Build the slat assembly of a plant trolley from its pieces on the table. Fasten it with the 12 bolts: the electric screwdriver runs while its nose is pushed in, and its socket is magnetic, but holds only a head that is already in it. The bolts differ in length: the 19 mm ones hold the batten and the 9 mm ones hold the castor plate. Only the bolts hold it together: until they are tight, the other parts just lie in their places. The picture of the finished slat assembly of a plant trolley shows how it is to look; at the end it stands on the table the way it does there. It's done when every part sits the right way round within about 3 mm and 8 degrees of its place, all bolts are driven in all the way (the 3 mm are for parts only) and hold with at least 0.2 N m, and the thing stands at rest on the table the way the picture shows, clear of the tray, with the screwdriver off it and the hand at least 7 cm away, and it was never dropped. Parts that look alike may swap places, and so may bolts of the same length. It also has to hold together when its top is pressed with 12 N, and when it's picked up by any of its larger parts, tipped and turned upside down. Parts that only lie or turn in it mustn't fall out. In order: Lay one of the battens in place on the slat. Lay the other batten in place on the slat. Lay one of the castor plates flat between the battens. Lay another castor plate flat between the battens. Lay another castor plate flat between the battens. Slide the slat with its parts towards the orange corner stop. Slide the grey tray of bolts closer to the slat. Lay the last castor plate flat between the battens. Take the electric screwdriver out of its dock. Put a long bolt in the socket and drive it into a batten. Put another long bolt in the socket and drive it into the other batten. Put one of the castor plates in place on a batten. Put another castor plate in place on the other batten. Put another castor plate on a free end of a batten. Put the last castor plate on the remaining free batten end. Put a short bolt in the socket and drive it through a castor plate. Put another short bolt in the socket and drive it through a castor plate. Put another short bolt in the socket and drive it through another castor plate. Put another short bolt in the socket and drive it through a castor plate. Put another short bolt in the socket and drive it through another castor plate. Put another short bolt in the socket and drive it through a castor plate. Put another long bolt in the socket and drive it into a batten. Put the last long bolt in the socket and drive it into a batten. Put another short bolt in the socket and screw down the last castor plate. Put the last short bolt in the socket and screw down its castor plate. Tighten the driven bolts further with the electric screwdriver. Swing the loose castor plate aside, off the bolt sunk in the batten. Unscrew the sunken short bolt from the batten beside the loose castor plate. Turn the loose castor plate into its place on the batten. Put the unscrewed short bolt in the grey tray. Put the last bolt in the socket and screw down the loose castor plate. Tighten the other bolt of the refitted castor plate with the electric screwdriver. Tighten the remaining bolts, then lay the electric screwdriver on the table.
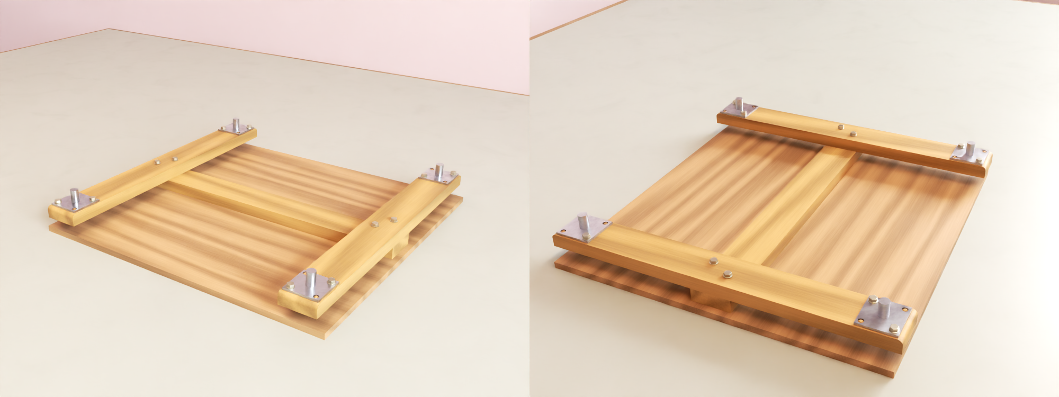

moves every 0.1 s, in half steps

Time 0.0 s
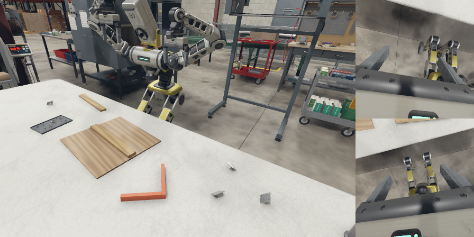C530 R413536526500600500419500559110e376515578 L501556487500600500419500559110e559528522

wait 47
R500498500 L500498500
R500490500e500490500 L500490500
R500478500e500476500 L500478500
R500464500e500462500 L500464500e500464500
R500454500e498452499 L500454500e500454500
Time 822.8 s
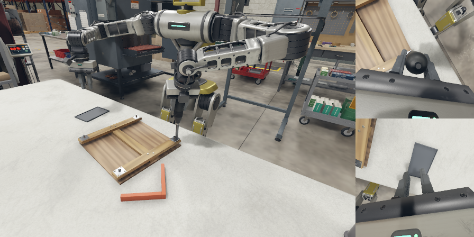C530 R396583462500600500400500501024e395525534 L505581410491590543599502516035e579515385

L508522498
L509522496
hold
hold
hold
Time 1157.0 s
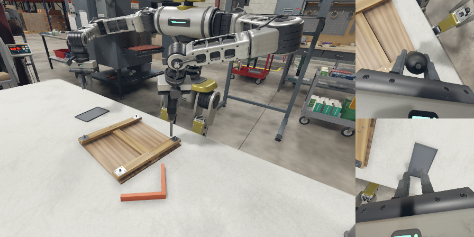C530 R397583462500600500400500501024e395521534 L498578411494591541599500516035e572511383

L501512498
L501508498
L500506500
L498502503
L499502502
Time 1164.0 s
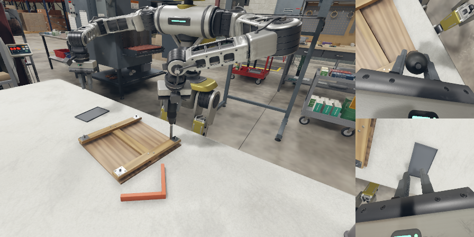C530 R397583462500600500400500501024e395520534 L498582410494591541599500516035e571512383

hold
hold
hold
hold
hold
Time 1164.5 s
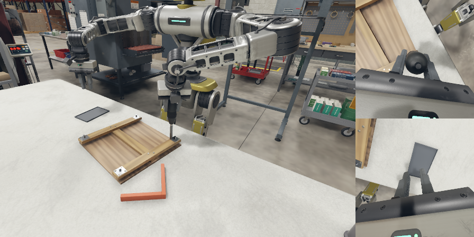C530 R397583462500600500400500501024e395520534 L498582410494591541599500516035e571512383

hold
hold
hold
L502510501
hold
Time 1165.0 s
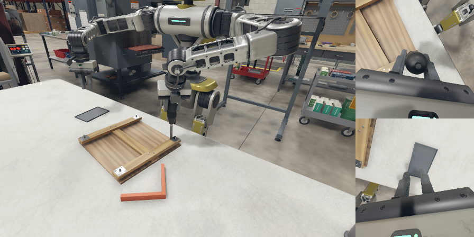C530 R397583462500600500400500501024e395520534 L498582410494591541599500516035e571512383

hold
hold
hold
hold
hold
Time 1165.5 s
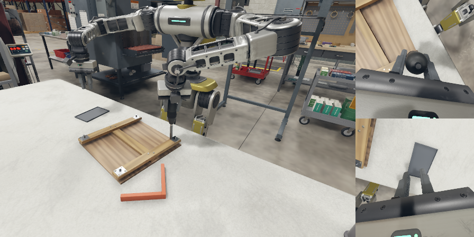C530 R397583462500600500400500501024e395520534 L498582410494591541599500516035e571512383

hold
hold
hold
hold
hold
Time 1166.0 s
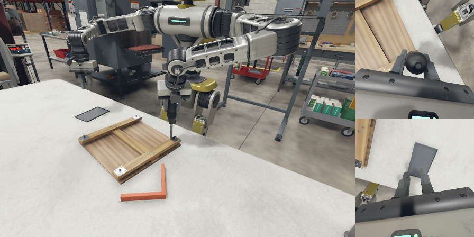C530 R397583462500600500400500501024e395520534 L498582410494591541599500516035e571512383

hold
hold
hold
hold
hold
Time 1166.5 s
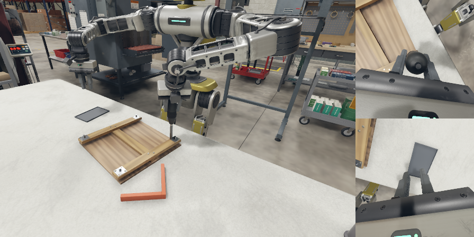C530 R397583462500600500400500501024e395520534 L498582410494591541599500516035e571512383

hold
hold
hold
hold
hold
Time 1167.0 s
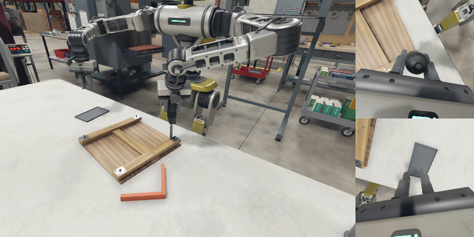C530 R397583462500600500400500501024e395520534 L498582410494591541599500516035e571512383

hold
hold
hold
hold
hold
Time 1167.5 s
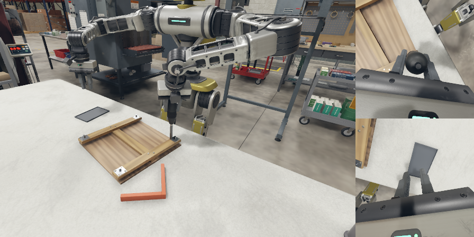C530 R397583462500600500400500501024e395520534 L498582410494591541599500516035e571512383

hold
hold
hold
hold
hold
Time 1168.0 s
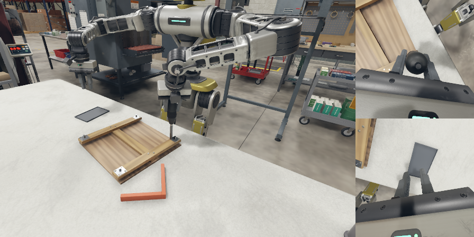C530 R397583462500600500400500501024e395520534 L498582410494591541599500516035e571512383

hold
hold
hold
hold
hold
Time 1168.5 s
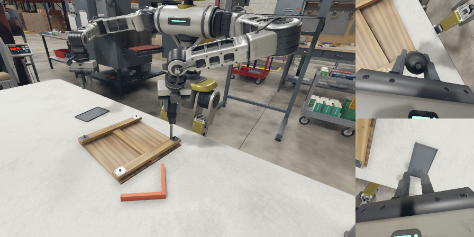C530 R397583462500600500400500501024e395520534 L498582410494591541599500516035e571512383

hold
hold
hold
hold
hold
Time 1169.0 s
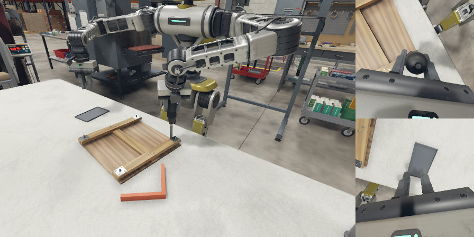C530 R397583462500600500400500501024e395520534 L498582410494591541599500516035e571512383

hold
hold
hold
hold
hold
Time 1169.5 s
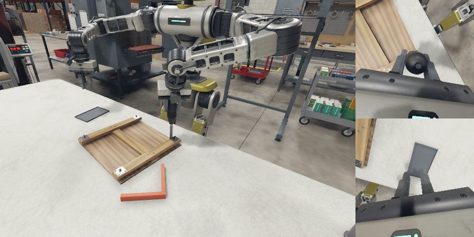C530 R397583462500600500400500501024e395520534 L498582410494591541599500516035e571512383

hold
hold
hold
hold
hold
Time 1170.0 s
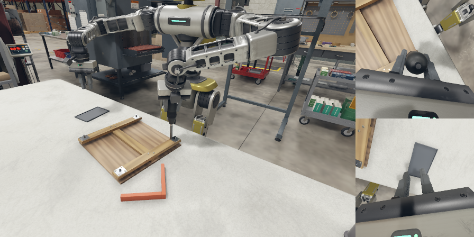C530 R397583462500600500400500501024e395520534 L498582410494591541599500516035e571512383

hold
hold
hold
hold
hold
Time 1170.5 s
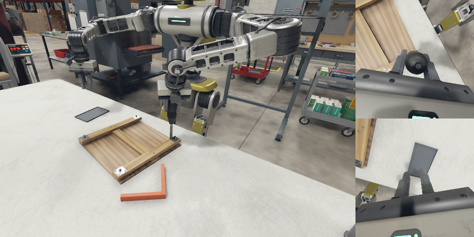C530 R397583462500600500400500501024e395520534 L498582410494591541599500516035e571512383

hold
hold
hold
hold
hold
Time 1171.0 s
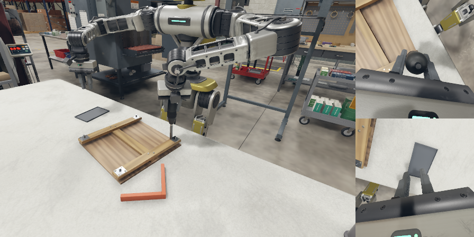C530 R397583462500600500400500501024e395520534 L498582410494591541599500516035e571512383

hold
hold
hold
hold
L502504501
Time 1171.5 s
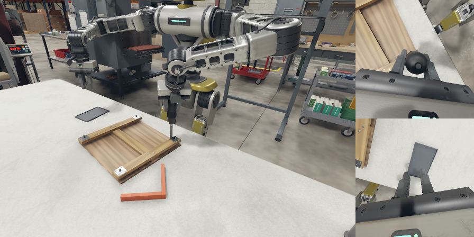C530 R397583462500600500400500501024e395520534 L498582410494591541599500516035e571512383

L501500503
L501498503
L501498503
L502498501
L502502501
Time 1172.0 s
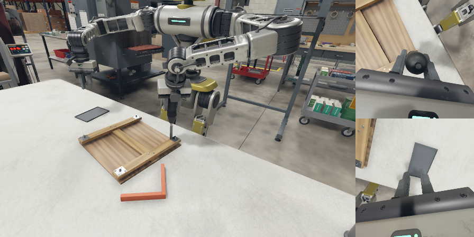C530 R397583462500600500400500501024e395520534 L498581410494591541599500516035e571512383

L502504501
L502508501
L502510501
L501512503
L501512503
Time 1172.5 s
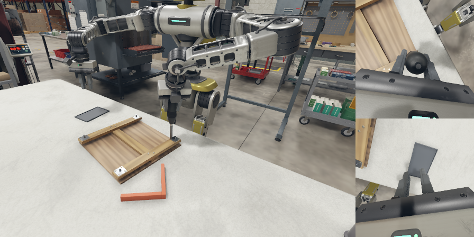C530 R397583462500600500400500501024e395520534 L498582410493591541599500517035e571512383

L503512502
hold
hold
hold
hold
